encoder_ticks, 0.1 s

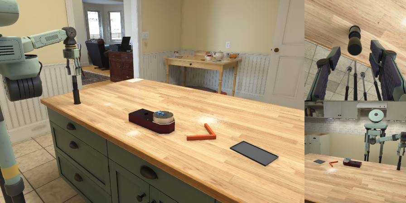R joints -86 106 81 77 77 102 -21, 629 416 974, 0 1 -100, 46 -89 -1, 56. Torso joints 617. Base. Camera 12 -884 1222, 68 66 -32, 69 -72 -1
1068,3249,2970,2925,2922,3207,1809,56,617,0,0,2048

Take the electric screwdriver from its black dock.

1061,3233,2981,2943,2932,3190,1803,56,617,0,0,2048
